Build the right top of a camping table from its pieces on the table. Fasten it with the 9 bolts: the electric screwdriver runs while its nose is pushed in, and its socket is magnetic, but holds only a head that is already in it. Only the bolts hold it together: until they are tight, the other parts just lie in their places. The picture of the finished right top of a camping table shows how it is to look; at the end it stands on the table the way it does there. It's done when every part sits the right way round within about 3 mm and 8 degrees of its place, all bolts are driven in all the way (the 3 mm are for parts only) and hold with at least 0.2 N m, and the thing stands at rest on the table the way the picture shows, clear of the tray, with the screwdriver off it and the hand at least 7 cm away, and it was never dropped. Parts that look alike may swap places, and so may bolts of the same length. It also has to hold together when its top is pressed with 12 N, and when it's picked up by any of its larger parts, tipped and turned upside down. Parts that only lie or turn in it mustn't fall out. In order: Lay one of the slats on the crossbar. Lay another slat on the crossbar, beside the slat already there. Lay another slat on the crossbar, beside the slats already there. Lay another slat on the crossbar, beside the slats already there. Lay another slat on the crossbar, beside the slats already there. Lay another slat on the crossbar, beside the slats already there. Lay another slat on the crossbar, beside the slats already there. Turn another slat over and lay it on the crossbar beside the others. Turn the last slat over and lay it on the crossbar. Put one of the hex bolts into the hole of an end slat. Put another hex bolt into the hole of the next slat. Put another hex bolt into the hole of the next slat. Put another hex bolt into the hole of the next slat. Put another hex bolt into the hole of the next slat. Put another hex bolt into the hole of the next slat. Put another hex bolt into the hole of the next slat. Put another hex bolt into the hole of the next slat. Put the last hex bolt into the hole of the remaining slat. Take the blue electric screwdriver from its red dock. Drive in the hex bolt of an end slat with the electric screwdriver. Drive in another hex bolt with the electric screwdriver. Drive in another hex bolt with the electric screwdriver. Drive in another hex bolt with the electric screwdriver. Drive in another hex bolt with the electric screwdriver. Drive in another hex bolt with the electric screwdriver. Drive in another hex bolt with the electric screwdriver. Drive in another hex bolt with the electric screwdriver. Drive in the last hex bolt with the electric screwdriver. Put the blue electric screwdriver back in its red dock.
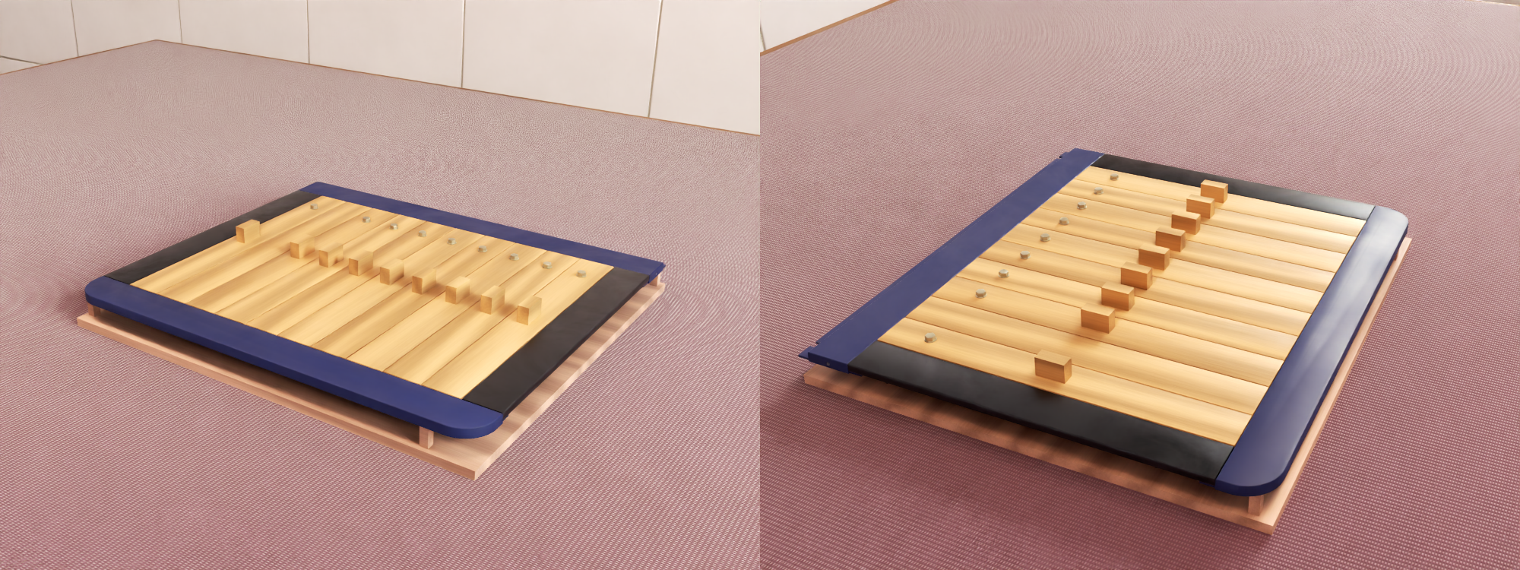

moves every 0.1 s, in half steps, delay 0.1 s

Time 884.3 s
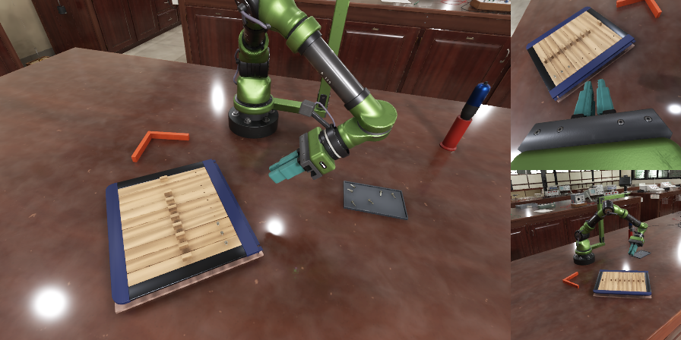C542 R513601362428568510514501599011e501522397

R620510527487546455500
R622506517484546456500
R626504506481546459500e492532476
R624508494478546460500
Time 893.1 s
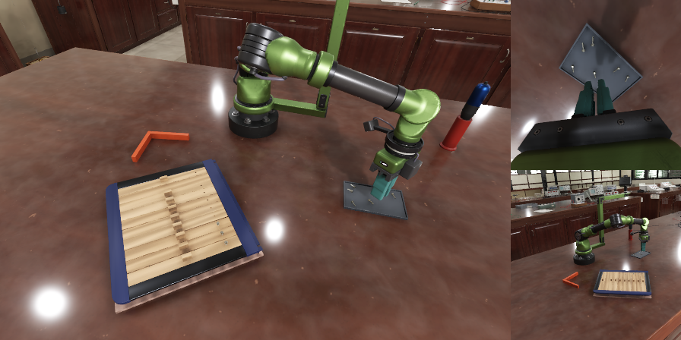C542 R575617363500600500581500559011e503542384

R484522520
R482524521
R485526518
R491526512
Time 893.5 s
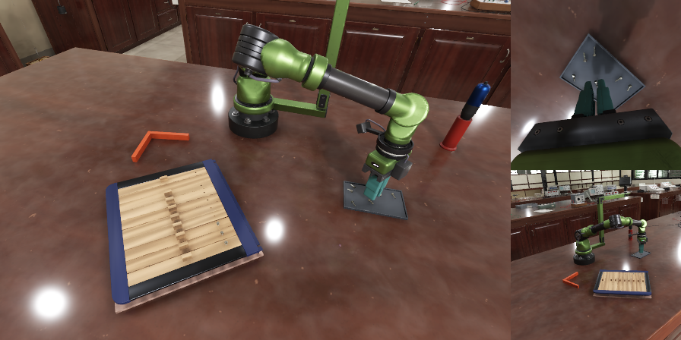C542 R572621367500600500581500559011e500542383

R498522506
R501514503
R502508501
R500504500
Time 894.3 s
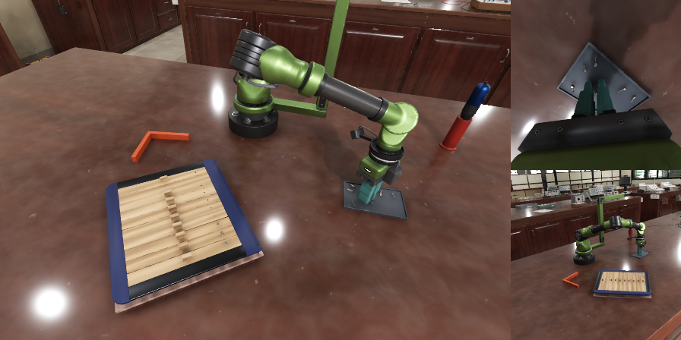C542 R571626369500600500581500559011e499544383

hold
hold
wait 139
R500496500
R499478502
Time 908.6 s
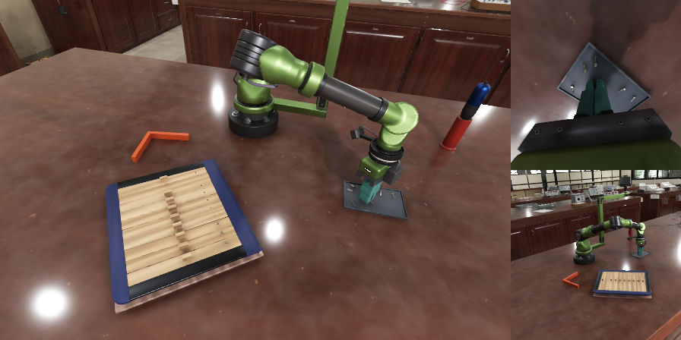C542 R571626369500600500581500559006e499544383

R497456501502500501500e493482508
R486432497505494504500
R467420492510486508500
R435426491517472517500e483458524
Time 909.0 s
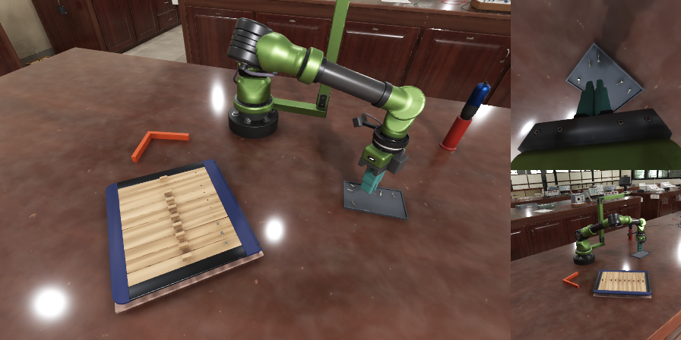C542 R569615368498600502579500561006e498540385

R408444490525462524500
R393462484529454532500
R386476479527450536500
R382486480524450539500e513474516
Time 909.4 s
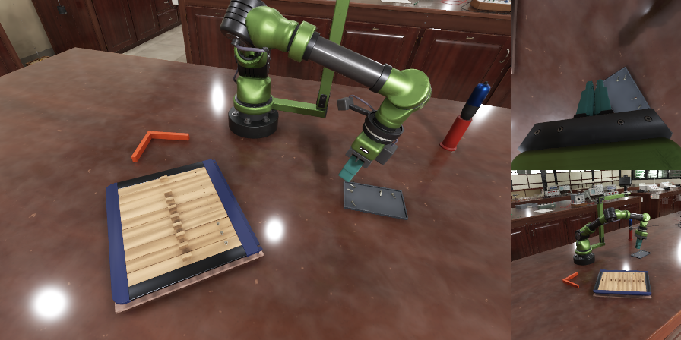C542 R550604365477596516558500581006e495531389

R379492481521450542500
R375494480516448544500
R375492475511448547500e509472522
R378492472508448548500
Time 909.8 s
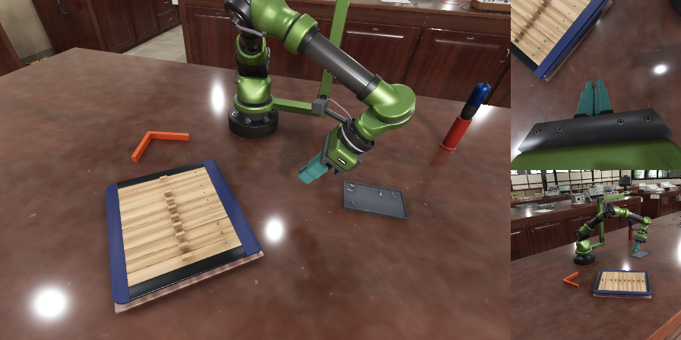C542 R524602361445582514525500597006e497525394

R383492470504448548500
R383494470500448547500
R384498468496448545500e485482518
R386504467492448546500
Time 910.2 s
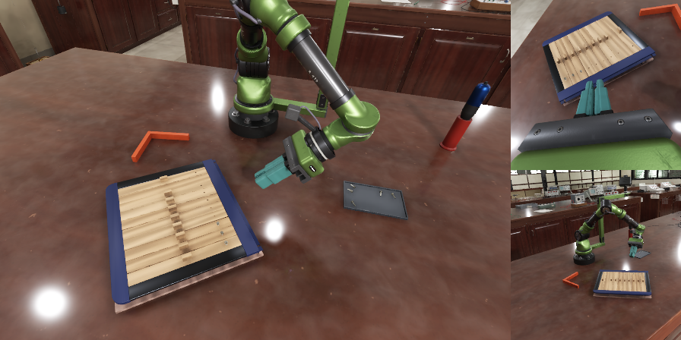C542 R496600354418556486484500599006e496519399

R397514468489450543500
R414532473488458534500
R437548479489468524500
R466552489493482512500e495540466
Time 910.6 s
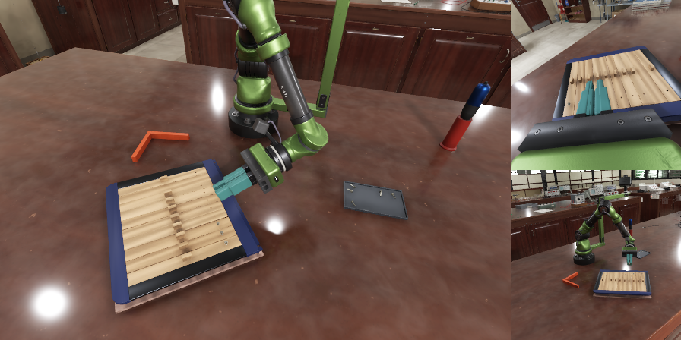C542 R479605349415534460458500591006e495519399

R489546496498492506500
R501530498
R503518499
R501510498
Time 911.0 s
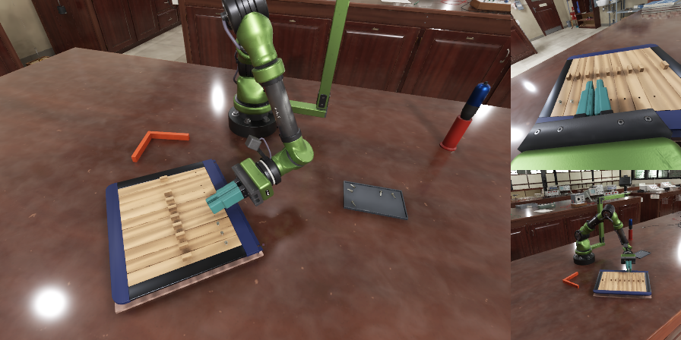C542 R477612348416529455452499588006e495526393

R500506500
hold
hold
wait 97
R500500500501500498500
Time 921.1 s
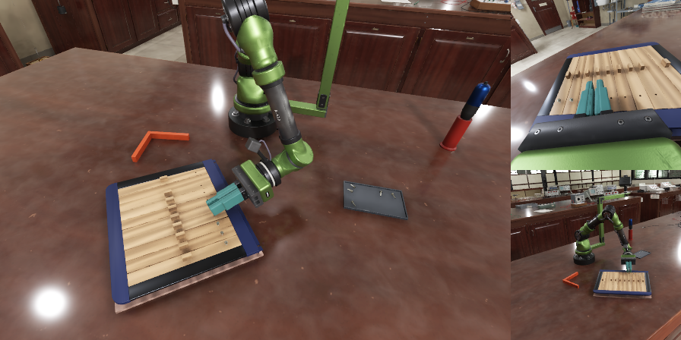C542 R477614348416529455452499588006e495527392

R500502500501500496500
hold
R500504500
R500504500
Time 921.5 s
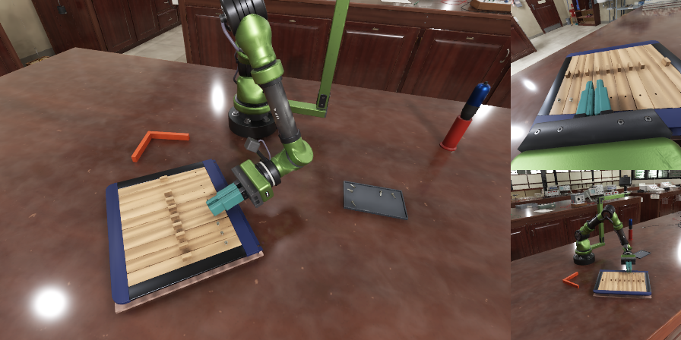C542 R477614348416531455452500588006e494527392

R500504500
R500504500
R500506500
R501506498
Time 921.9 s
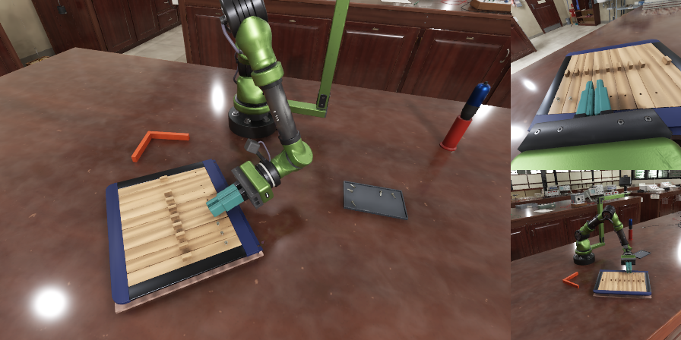C542 R477615348416531455452500588006e494528392

hold
hold
hold
hold
hold
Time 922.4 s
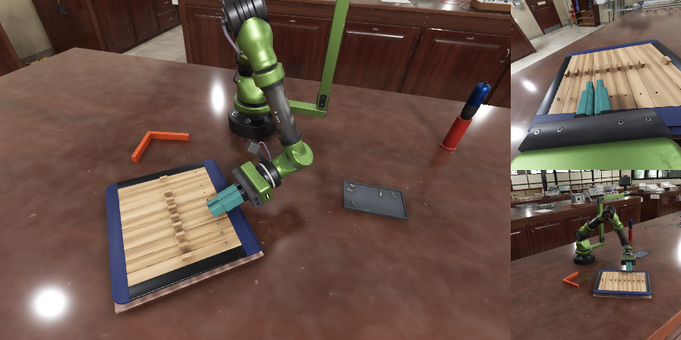C542 R477615348416530455453500588006e495528392

hold
hold
hold
hold
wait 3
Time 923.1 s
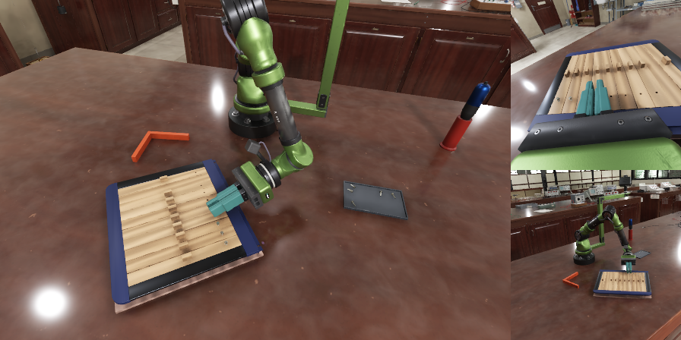C542 R477615348416530455453500588006e495528392

hold
hold
hold
hold
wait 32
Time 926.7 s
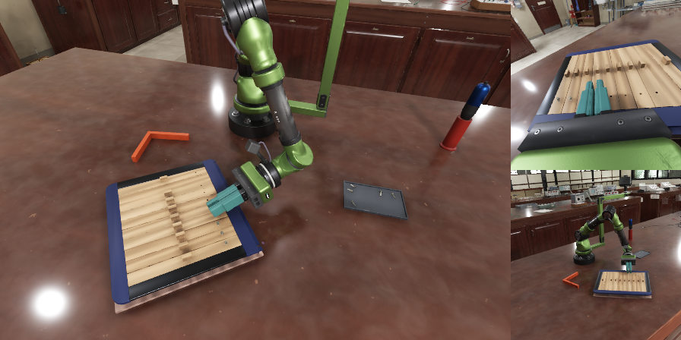C542 R477615348416530455453500588006e495528392

hold
hold
hold
hold
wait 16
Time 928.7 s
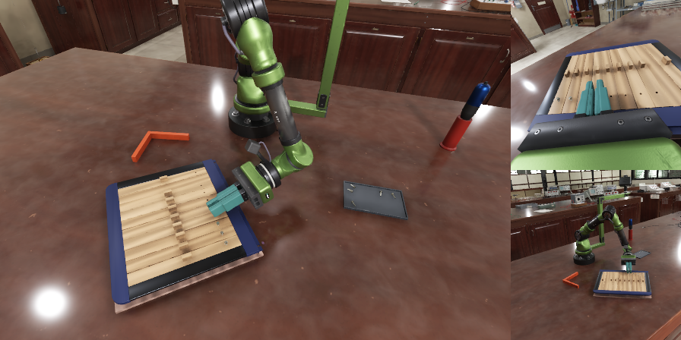C542 R477615348416530455453500588006e495528392

hold
hold
hold
hold
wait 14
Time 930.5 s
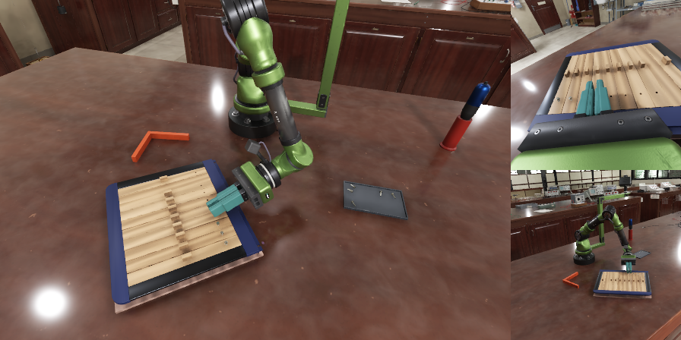C542 R477615348416530455453500588006e495528392

hold
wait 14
R500500500
R499498497
R499496497498500499500
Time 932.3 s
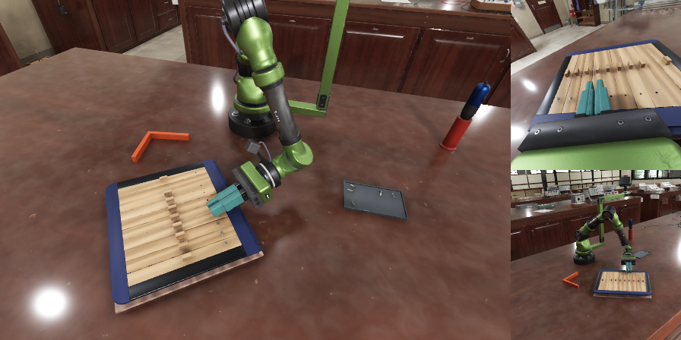C542 R477615348416531455452500588006e495528392

R500496500
R502498501
R502502501
hold
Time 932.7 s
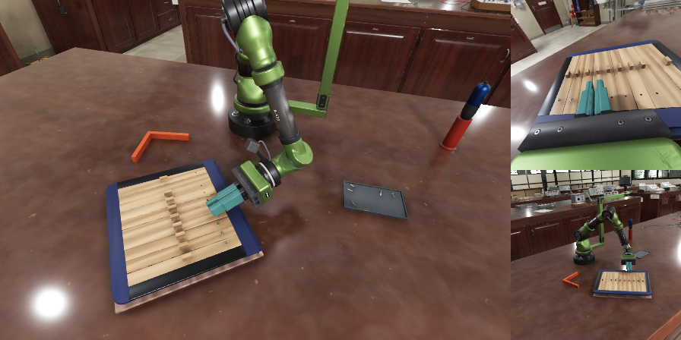C542 R477614348416531455452501588006e495527392

R500504500
R500504500
R500504500
R500504500
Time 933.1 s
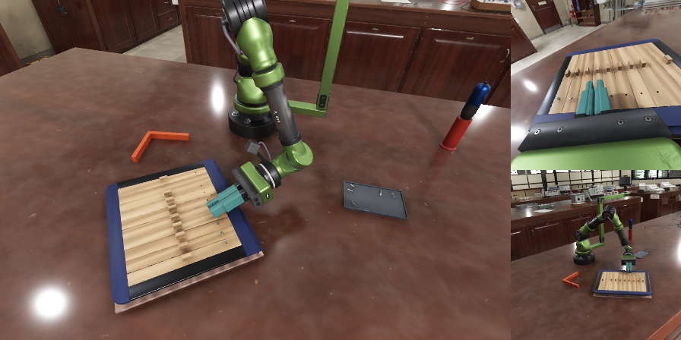C542 R477615348416530455452500588006e495528392

hold
hold
hold
hold
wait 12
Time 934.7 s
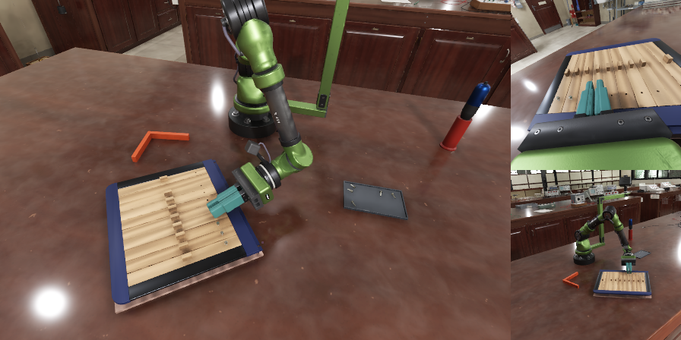C542 R477615348416530455452500588006e495529391

hold
hold
hold
hold
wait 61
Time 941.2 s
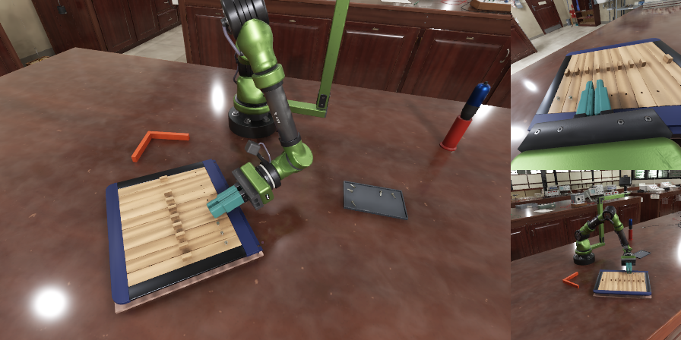C542 R477615348416530455452500588006e495529391

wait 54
R498500499500500500514
R498500499500500500505
hold
hold
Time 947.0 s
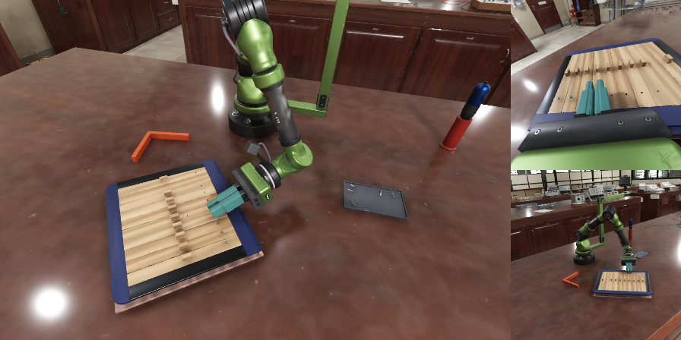C542 R477615348416531455452500588008e495528391

hold
hold
hold
hold
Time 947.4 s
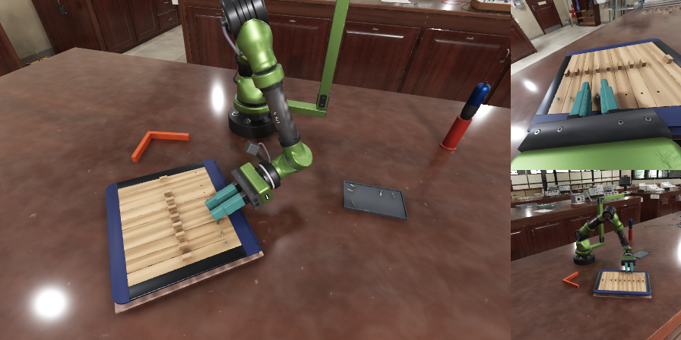C542 R477615348416530455452500588020e495528391

hold
R502494501
R502484501
R502468501e489478517
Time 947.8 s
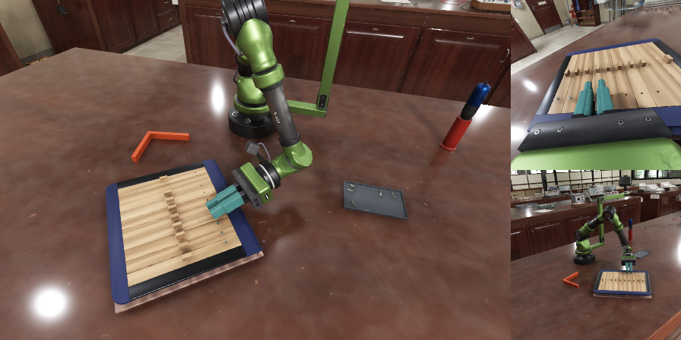C542 R477615348416530455453500588011e495528392

R504454506501504498500
R519442524503518492500
R538442546505534487500
R559458566505548481500
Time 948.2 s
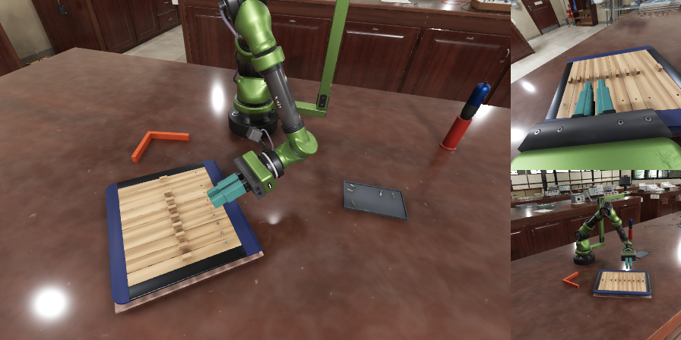C542 R479606350415533459457501590011e494521397

R573476580505558474500e516490510
R580490589504564472500
R583498592502566471500
R587504587498566471500e496512488
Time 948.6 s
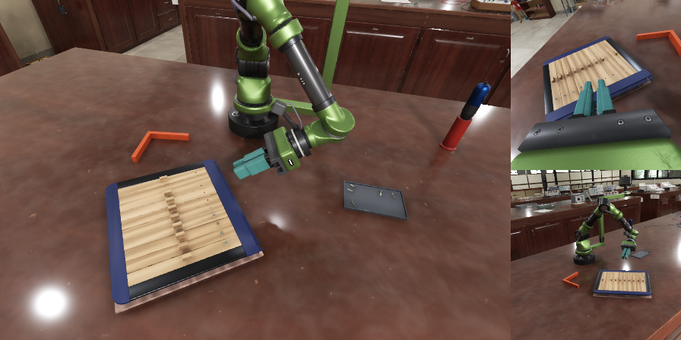C542 R493600366413549495495502600011e497517401

R591506578496568471500
R595508565491568471500
R600506554488566474500
R601504539486566476500e474528478
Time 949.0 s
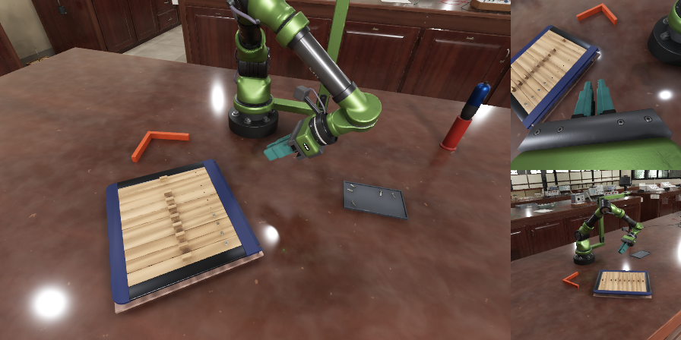C542 R512600382431566530542502591011e495520398

R600504524483568477500
R601506509480568480500
R604506496476566483500e485528482
R607506482474566484500
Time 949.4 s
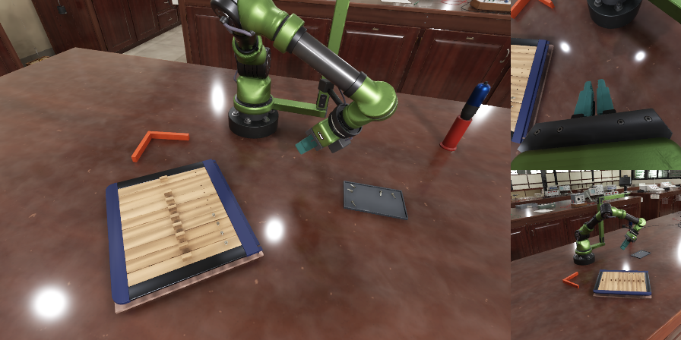C542 R533601388462580546579502562011e491525394

R608506472473568486500
R614508463472568490500e521518484
R614512457472566494500
R612516452472566496500
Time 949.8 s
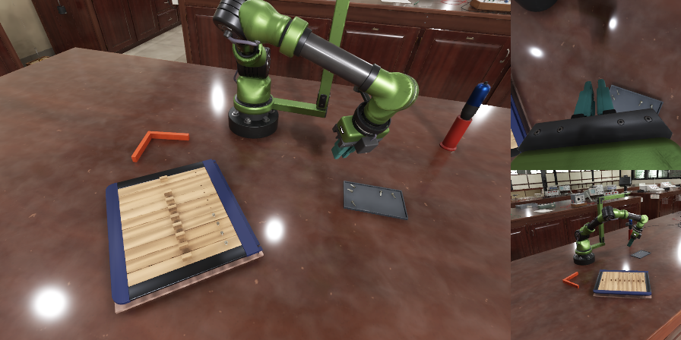C542 R555602383491591540598502519011e493529391

R603524451470564500500e553514490
R589540456476554502500
R568554465482542502500
R537556480489524502500
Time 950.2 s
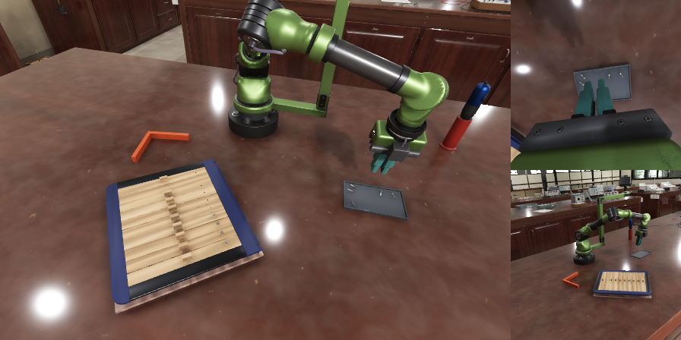C542 R577607373504597523597501476011e504533388

R512546490
R501528496498502499500
hold
R500502500
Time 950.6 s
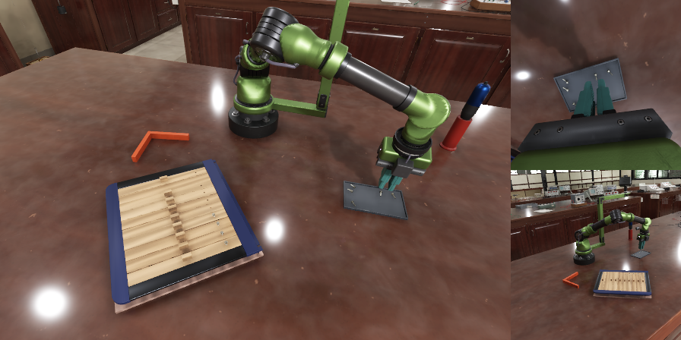C542 R581616370505598517594501465011e509537387

hold
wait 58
R502506505
R505514515
R509522522
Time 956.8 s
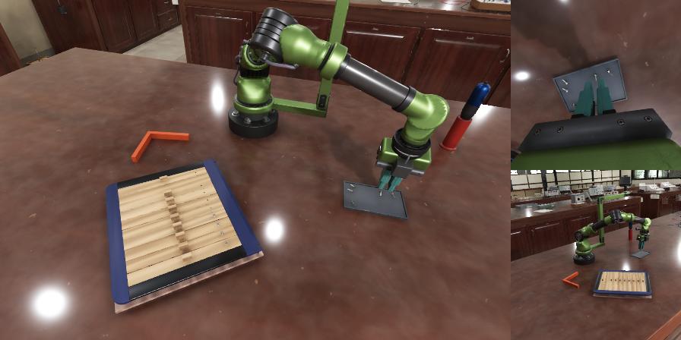C542 R582617371506598517594501465011e509537387

R510528525500502500500
R509528522
R505526515e503516492
R502522507
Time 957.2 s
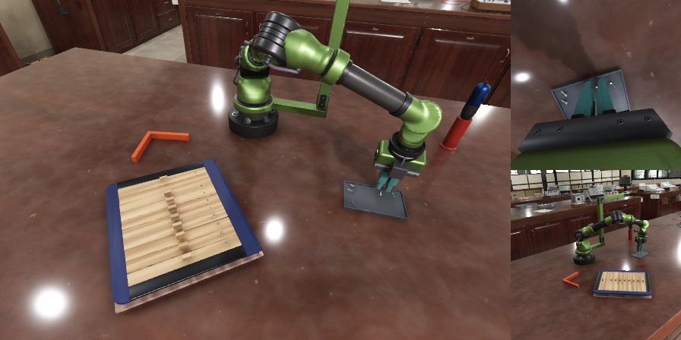C542 R583622375506598517593501465011e510538386

R499514502
R500506500
R501504498
hold
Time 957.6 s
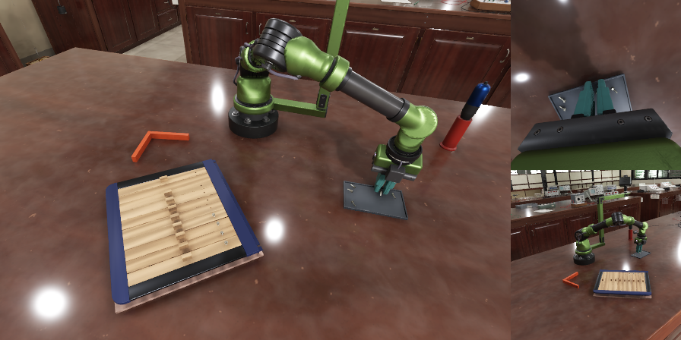C542 R584625376506598517593501465011e510541385

hold
hold
R500502500500500500489
hold
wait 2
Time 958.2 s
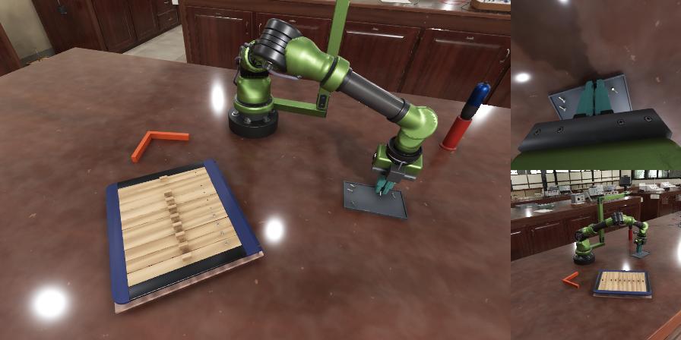C542 R584625376506598517593501465006e511541385

hold
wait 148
R500490500
R500470500
R493444502501496498500
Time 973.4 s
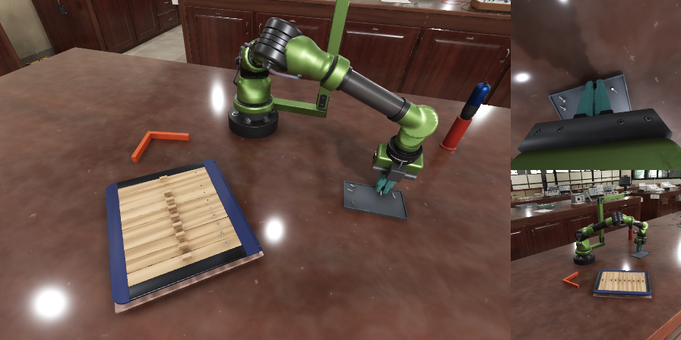C542 R584624376506598517594501465006e511540385

R482424504505490498500
R460422511511478498500e458468515
R432434518518460496500
R409452522525448496500
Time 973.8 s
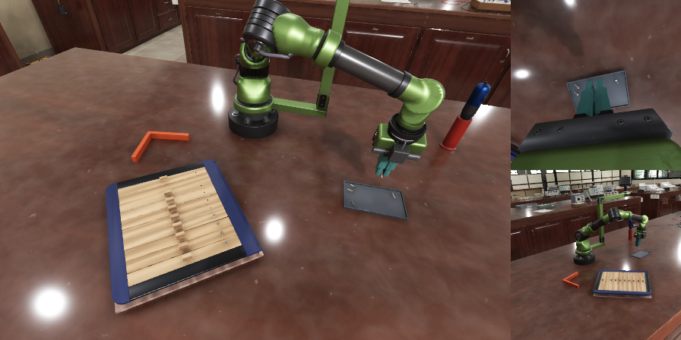C542 R578609378505597523597500476006e505533388

R398468522530442500500e447494506
R391480524531438503500
R387488522532436505500
R385492522531436509500e480490508
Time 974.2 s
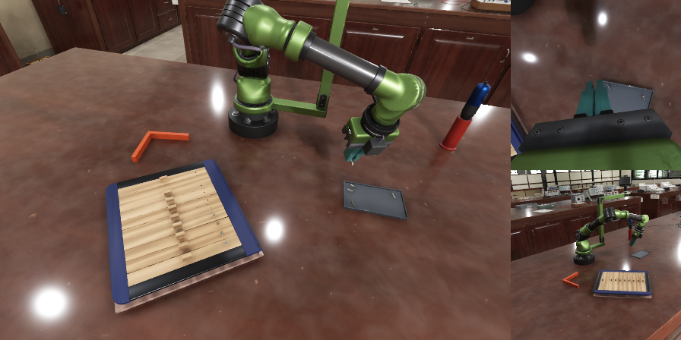C542 R556602383492590542598500518006e494531390

R384494519529438513500
R383494517528438517500
R384494513525436520500e506474517
R387496505522436521500
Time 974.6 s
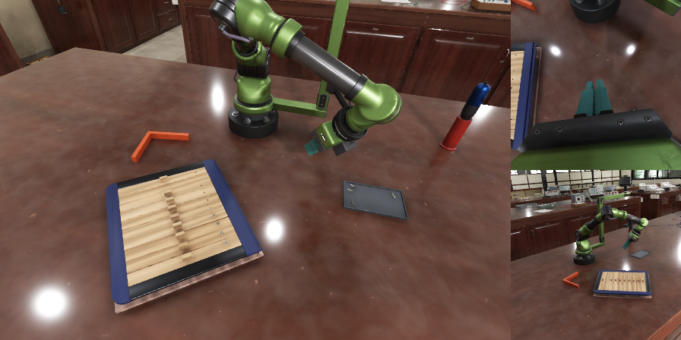C542 R532601386463579550581500559006e490527393

R388496497521436525500
R391496490518438526500
R395494478516438527500
R400494465512436530500e515478518
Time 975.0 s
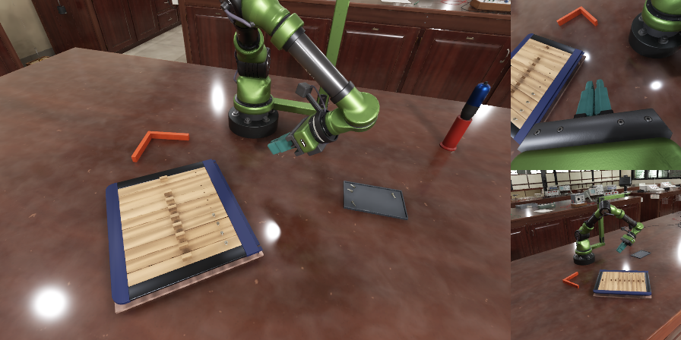C542 R509600385432563536547500588006e493521398

R407494453508436531500
R413494440505436532500
R419492425502436530500
R425498415497436531500e501498503
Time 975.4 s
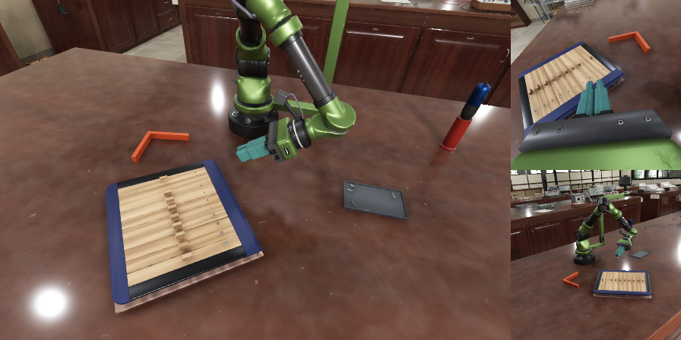C542 R490599375410544503503500600006e496517401

R429506408495438530500
R443528417495444526500
R460552436495456519500
R476562461496472511500e498552454
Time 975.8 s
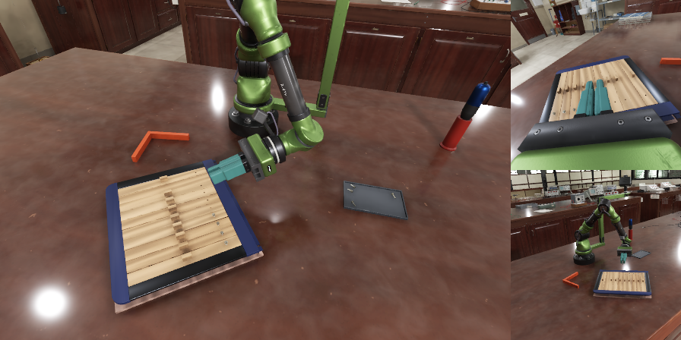C542 R476602358410526465463500593006e496518400

R492554482
R498540493
R501524496
R501514498
